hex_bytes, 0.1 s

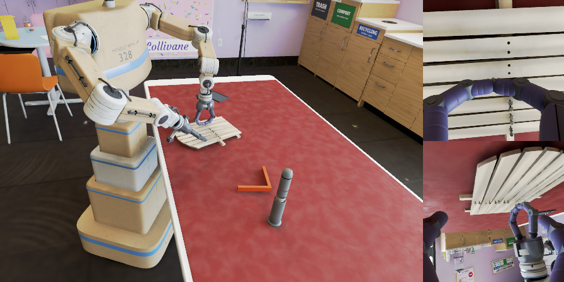R -37 652 1043, 42 65 64, -73 -19 66, 110, tips 0 -64 146, 0 63 147. L 8 722 1218, 0 100 0, 87 0 50, 0, tips 0 7 130, 0 -7 130. Base. Camera 758, 3 56 83, 100 -6 0

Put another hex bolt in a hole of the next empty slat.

80080080080080080020C80080080080080080083782E7CB800800800FFF800800800800800800800800800
